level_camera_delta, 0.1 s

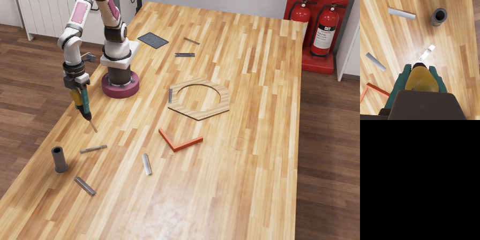R -317 876 1043, 3 100 -8, -82 7 57, 31. Camera 1107, 1 66 75, 100 -2 0

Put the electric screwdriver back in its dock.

R459488463486481510469
